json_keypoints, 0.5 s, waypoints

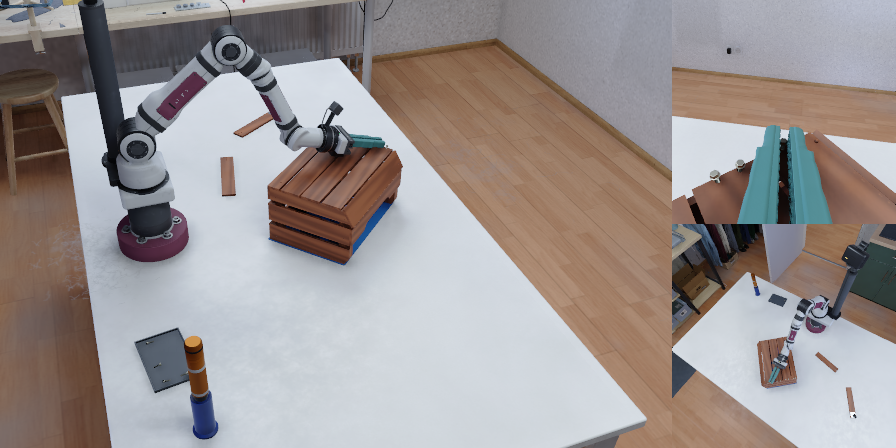R 591 -11 177, 95 8 -30, 8 -100 -2, 6. Camera -82 -1475 1144, 28 74 -61, 94 -35 2
{"arm": {"points": [476.9, -21.1, 212.8, 589.8, 2.0, 177.0, 592.0, -23.9, 176.5]}}

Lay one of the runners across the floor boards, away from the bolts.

{"arm": {"points": [476.9, -21.1, 213.8, 589.2, 9.5, 178.2, 592.6, -31.4, 177.3]}}
